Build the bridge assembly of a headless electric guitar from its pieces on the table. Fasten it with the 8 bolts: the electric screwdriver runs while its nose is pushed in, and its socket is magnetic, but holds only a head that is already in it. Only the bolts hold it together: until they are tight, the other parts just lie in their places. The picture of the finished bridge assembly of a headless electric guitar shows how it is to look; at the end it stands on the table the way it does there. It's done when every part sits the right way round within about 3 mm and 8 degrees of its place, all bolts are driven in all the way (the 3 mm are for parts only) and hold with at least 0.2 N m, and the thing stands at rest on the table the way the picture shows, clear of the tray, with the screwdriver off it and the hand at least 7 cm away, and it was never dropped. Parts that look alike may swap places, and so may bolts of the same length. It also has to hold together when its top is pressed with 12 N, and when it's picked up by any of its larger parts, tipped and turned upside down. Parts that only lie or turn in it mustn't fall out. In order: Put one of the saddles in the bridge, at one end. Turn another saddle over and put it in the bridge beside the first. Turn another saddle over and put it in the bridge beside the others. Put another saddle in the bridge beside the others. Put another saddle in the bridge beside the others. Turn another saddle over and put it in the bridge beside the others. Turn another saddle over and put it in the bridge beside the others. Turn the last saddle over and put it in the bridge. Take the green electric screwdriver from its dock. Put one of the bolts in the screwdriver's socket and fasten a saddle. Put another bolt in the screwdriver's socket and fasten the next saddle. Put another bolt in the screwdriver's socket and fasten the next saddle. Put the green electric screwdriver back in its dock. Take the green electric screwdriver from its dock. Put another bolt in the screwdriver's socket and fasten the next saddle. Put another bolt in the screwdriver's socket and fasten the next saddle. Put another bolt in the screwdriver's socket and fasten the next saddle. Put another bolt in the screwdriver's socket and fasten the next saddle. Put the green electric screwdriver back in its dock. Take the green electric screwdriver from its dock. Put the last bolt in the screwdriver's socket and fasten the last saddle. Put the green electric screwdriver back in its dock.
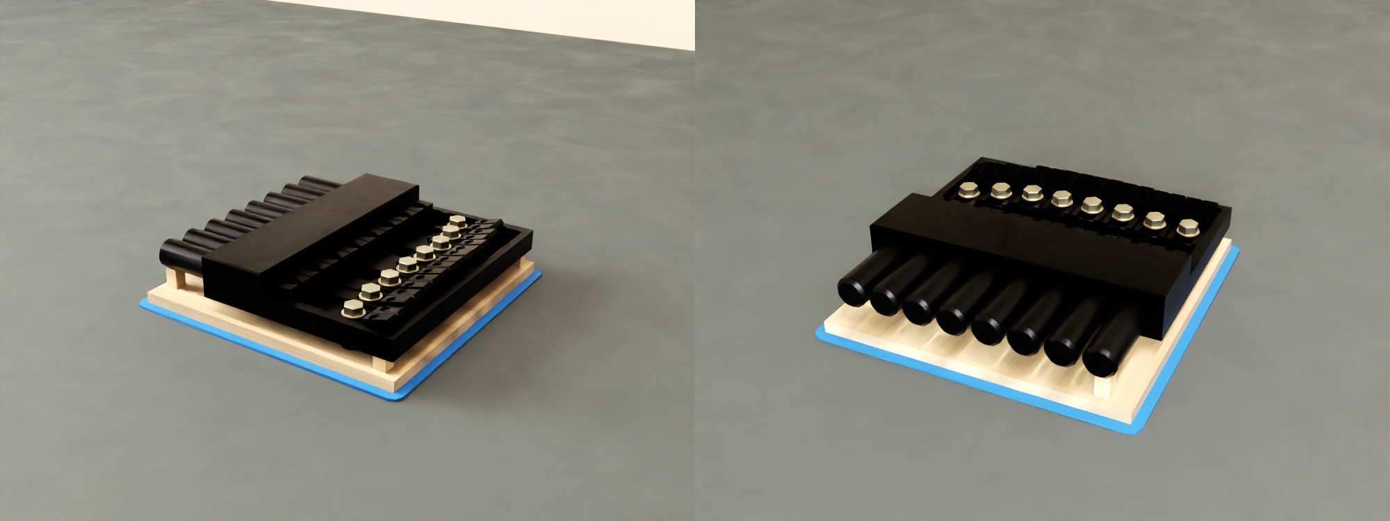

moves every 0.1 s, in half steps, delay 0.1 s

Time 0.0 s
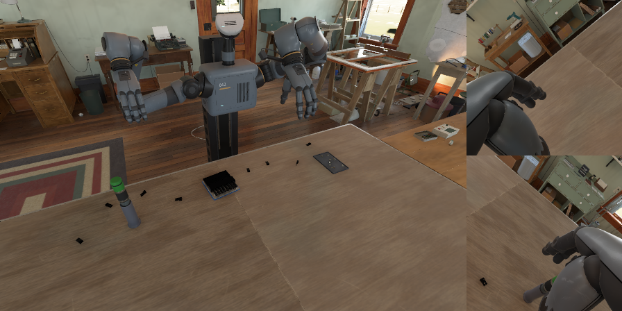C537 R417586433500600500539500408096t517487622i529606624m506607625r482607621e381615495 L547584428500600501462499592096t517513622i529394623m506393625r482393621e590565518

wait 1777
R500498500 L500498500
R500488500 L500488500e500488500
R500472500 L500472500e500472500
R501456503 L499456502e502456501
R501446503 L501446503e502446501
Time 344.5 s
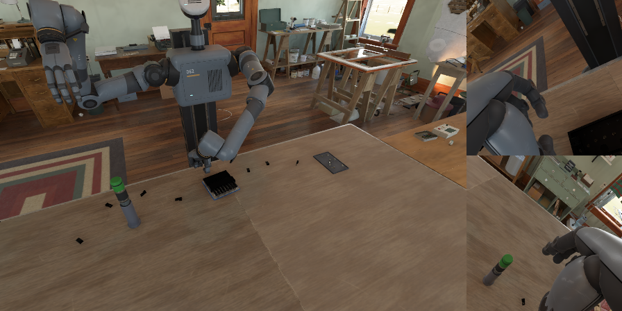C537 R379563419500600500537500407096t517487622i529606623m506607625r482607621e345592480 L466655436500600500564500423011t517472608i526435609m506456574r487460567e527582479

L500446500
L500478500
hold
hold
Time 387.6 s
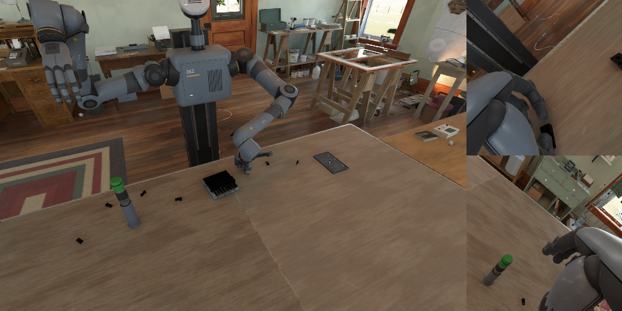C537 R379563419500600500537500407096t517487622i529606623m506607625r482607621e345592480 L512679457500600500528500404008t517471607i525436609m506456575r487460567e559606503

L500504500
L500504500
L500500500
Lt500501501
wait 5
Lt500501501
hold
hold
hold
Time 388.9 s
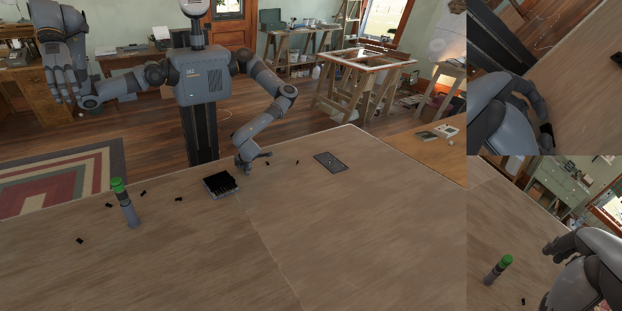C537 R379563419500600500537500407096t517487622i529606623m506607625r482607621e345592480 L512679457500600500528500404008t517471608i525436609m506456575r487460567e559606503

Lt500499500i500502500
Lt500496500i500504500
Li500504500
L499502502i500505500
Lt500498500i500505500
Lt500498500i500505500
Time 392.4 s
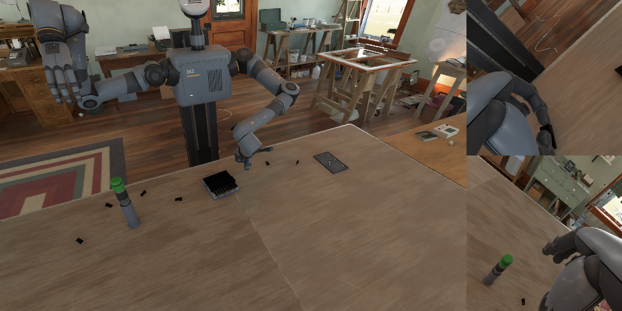C537 R379563419500600500537500407096t517487622i529606623m506607625r482607621e345592480 L512672457500600500528500404000t517467608i525445609m506455564r486457557e561604503

hold
L500500500
hold
hold
hold
L500500500
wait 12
Li499507497
hold
hold
Lt502491496
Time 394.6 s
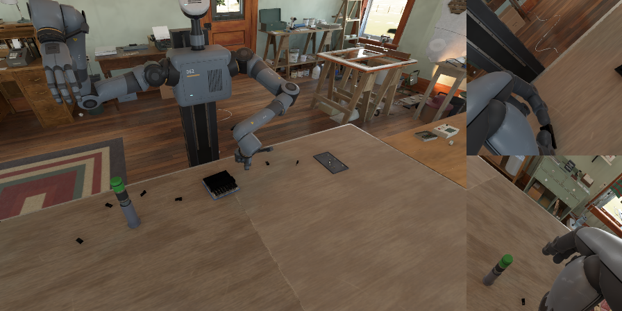C537 R379563419500600500537500407096t517487622i529606623m506607625r482607621e345592480 L512673457500600500528500404000t517467608i525445609m506455564r486457557e561604503

hold
hold
hold
L496486498500498500500
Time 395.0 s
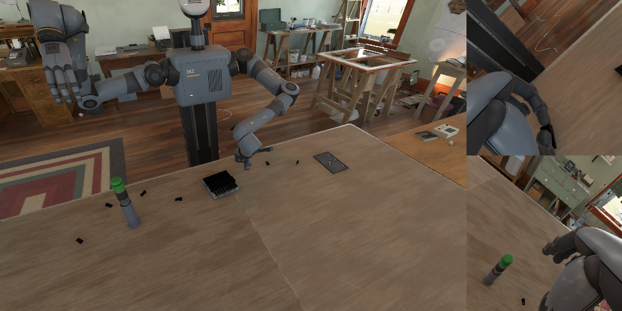C537 R379563419500600500537500407096t517487622i529606623m506607625r482607621e345592480 L512673457500600500528500404000t517466608i525445610m506455564r486457557e561604503

L491466496
L473450488500492500500
L448446479500486500500
L428460470502482501500
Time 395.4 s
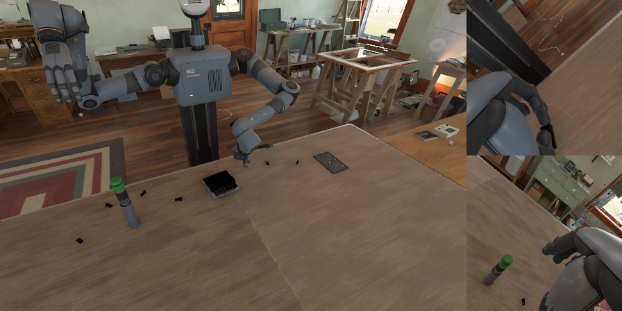C537 R380562419500600500537500407096t517487622i529606623m506607625r482607621e345592480 L509666456500600500531500405000t517466608i525445610m506455564r486457557e561602502

L416482463501478503500e452498459
L409496460499476502500
L411498458498476499500
L410502460500476500500
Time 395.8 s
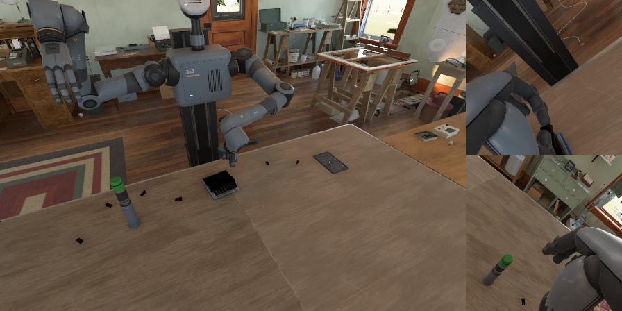C537 R379563419500600500537500407096t517487622i529606623m506607625r482607621e345592480 L492661449500600500545501411000t517466608i525445610m506455564r486457557e551601494

L410510460499476502500
L423520466497480501500
L445528476497486501500
L471534487497492501500i499507495
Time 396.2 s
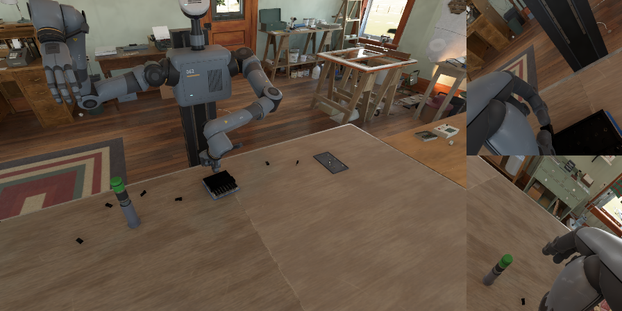C537 R379563419500600500537500407096t517487622i529606623m506607625r482607621e345592480 L474663441500600501559501419000t517466608i525445610m506455564r486457557e537604487

L491534496e486506498
L500528500
L501522498t501492496
L500514500500500500500
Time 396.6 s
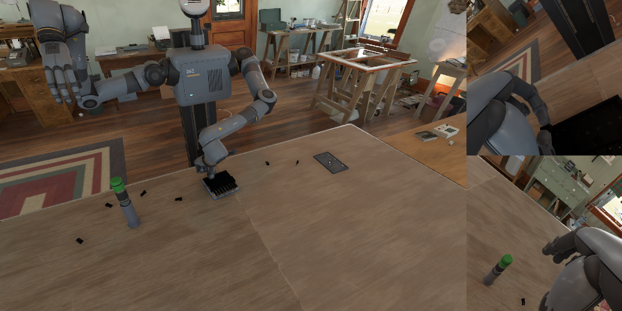C537 R379562419500600500537500407096t517487622i529606623m506607625r482607621e345592481 L470670439500600500562500422000t517466608i525445609m506455564r486457557e532605487

hold
hold
hold
hold
hold
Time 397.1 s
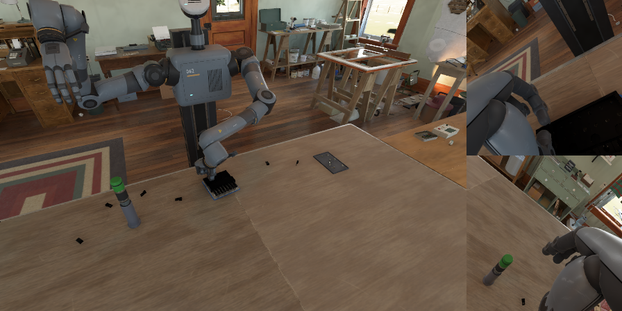C537 R379563419500600500537500407096t517487622i529606623m506607625r482607621e345592480 L470671439500600500562500422000t517466608i525445609m506455564r486457557e532606487

hold
hold
hold
hold
hold
Lt502492496
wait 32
Li500507496
hold
hold
hold
hold
hold
L500502500
L502506501
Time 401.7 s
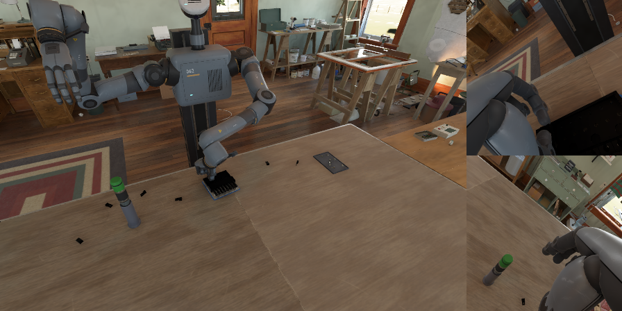C537 R379563419500600500537500407096t517487622i529606623m506607625r482607621e345592480 L470671439500600500562500422000t517466608i525445609m506455564r486457557e532606487

L501506503
L501504503
L500504500
L500504500
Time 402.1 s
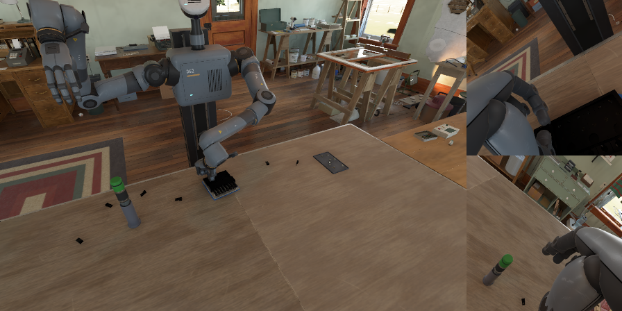C537 R379563419500600500537500407096t517487622i529606623m506607625r482607621e345592480 L470672440500600500562500422000t517466608i525445609m506455564r486457557e532606487

L500504500
L498504499
hold
L500502500
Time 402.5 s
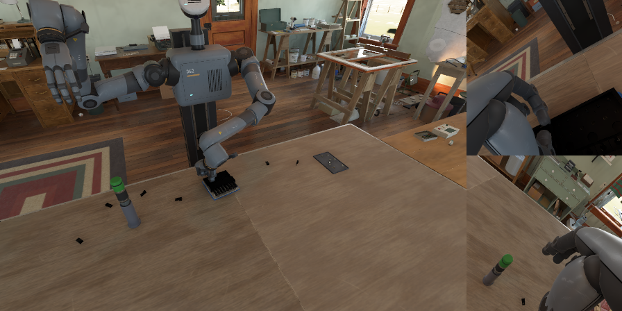C537 R379563419500600500537500407096t517487622i529606623m506607625r482607621e345592480 L470673439500600500562500422000t517466608i525445609m506455564r486457557e531607487

L500502500
L500504500
L500504500t502491495
Lt501492497i500507496
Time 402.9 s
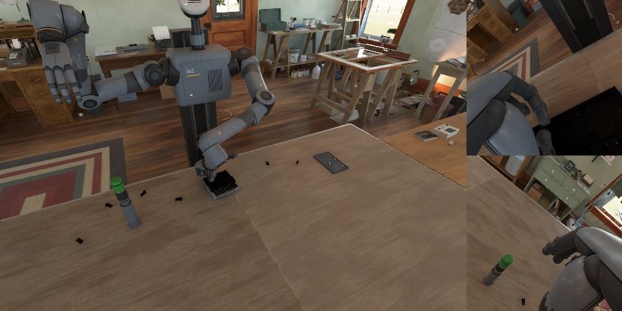C537 R379563419500600500537500407096t517487622i529606623m506607625r482607621e345592480 L470674439500600500562500422000t517466608i525446609m506455564r486457557e530607487

L500500500
hold
L501500498i500506497
hold
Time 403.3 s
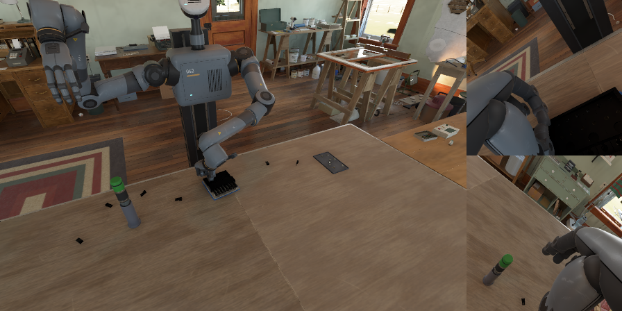C537 R379563419500600500537500407096t517487622i529606623m506607625r482607621e345592481 L470674440500600500562500422000t518459605i524448608m506455564r486457557e531607487

Lt500498500
hold
Lt500497500
hold
Li500506497
Li499507496
Lt500497499
hold
Lt499500500i500503497m500501502r500501502
Lt499505501i500496499m500502507r500502506
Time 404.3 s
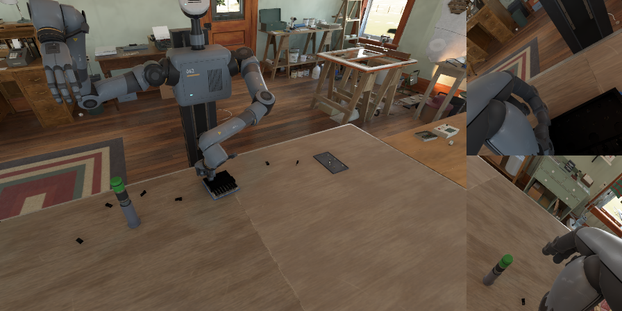C537 R379562419500600500537500407096t517487622i529606623m506607625r482607621e345592480 L470674440500600500562500422000t518459605i524448609m506455564r486457557e531607487

Lt499509502i501492500m500501507r500501507
L501502498i501491501m500500506r500501506
Lt500506502m500500506r500501505
Li500498500m500500504
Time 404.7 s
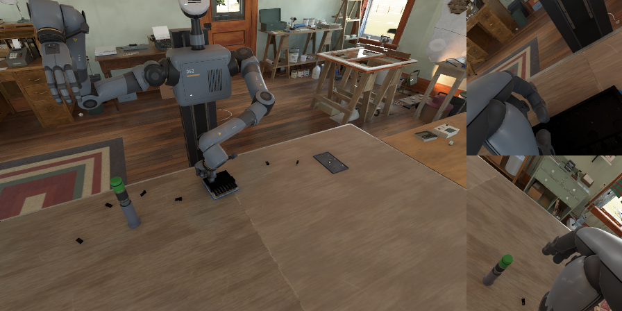C537 R379563419500600500537500407096t517487622i529606623m506607625r482607621e345592480 L470674439500600500562500422003t517467607i525440609m506456571r487459564e530607487

Lt500501500
L500498500
L502492501
L500482500t500502500i500497500
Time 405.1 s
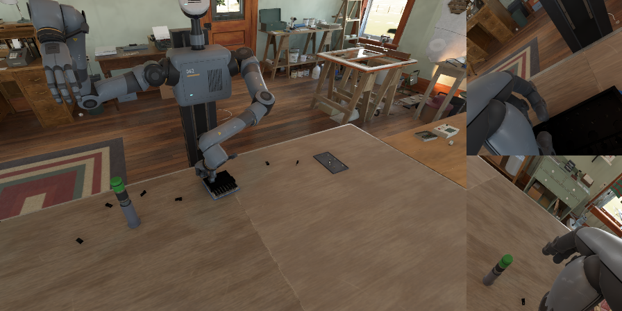C537 R379563419500600500537500407096t517487622i529606623m506607625r482607621e345592480 L470674439500600500562500422005t517469607i525439609m506456575r487460567e530607487

L493470497t500504500i500496500
L486464492
L490476493
hold
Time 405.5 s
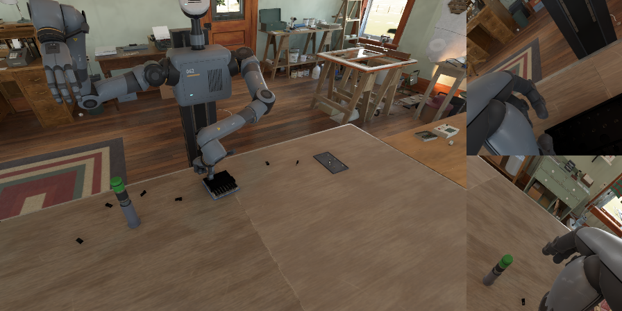C537 R379562419500600500537500407096t517487622i529606623m506607625r482607621e345592480 L468668438500600500562500422010t517472607i526435609m506456575r487460567e530605486

hold
hold
hold
hold
hold
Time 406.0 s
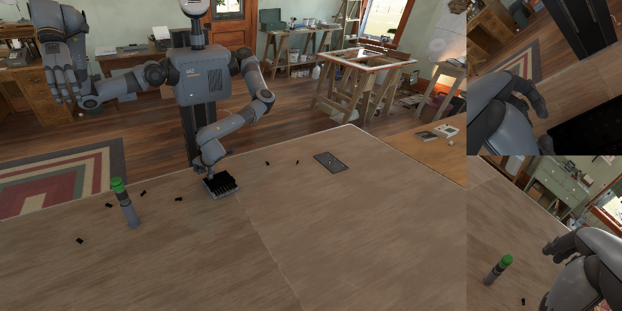C537 R379563419500600500537500407096t517487622i529606623m506607625r482607621e345592480 L468668438500600500562500422010t517472607i526435609m506456575r487460567e530605486

hold
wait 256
L505496502500498500500
L520486509500490500500
L539480515500480500500
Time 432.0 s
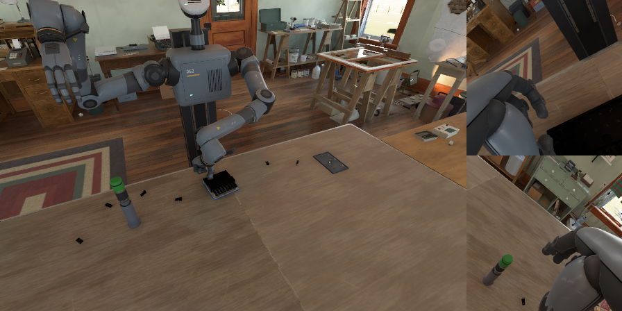C537 R379563419500600500537500407096t517487622i529606623m506607625r482607621e345592481 L469667438500600500563500422010t517472607i526435609m506456575r487460567e531605486

L560480522500470500500
L573484528500466500500e594500548
L579492529500464500500
L577496528502464501500
